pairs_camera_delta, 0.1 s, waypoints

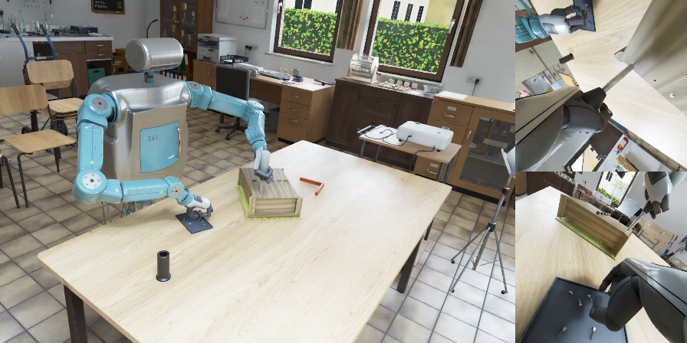R -232 189 1550, -10 78 62, 96 -10 28, 4, tips 17 33 107, 18 61 108, 6 44 74. L 71 29 1514, 76 59 -25, 63 -60 50, 0, tips 36 -66 101, 19 -34 73, 5 -34 72. Base. Camera 841, 10 -91 -40

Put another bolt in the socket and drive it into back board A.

R: position x=+0 y=+0 z=+0 rotation rx=+0.8 ry=+0.2 rz=+0.4 thumb thumb_x=+0 thumb_y=+0 thumb_z=+0 index index_x=+0 index_y=+0 index_z=+0 middle middle_x=+0 middle_y=+0 middle_z=+0 | L: position x=+1 y=-12 z=+13 rotation rx=-7.9 ry=-0.7 rz=-0.5 thumb thumb_x=-3 thumb_y=-4 thumb_z=-1 index index_x=+1 index_y=-10 index_z=-18 middle middle_x=+1 middle_y=-8 middle_z=-18 | base forward=+0 left=+0 turn_left=+0.0
